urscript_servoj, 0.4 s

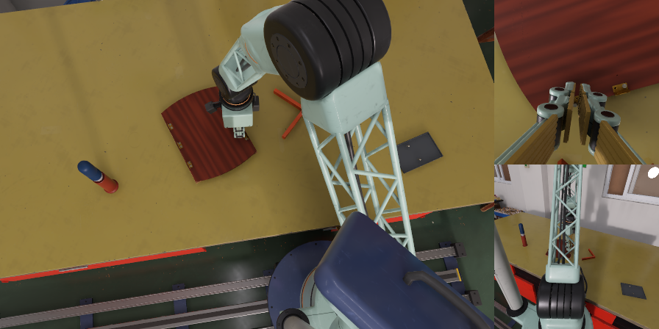R joints -27 33 124 0 24 121, 576 279 63, -1 -1 -100, 100 -7 -1, 6. Torso joints 25. Base. Camera 97 311 1235, 30 -3 -95, -14 -99 -1
servoj([-0.4721, 0.5713, 2.1625, 0.0042, 0.4207, 2.1143])
rq_move(246)
set_torso([0.025])
set_base([0.000, 0.000, 0.0000])

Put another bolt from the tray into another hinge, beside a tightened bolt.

servoj([-0.4615, 0.5913, 2.1795, 0.0445, 0.3643, 2.0802])
rq_move(255)
set_base([0.000, 0.000, -0.0001])
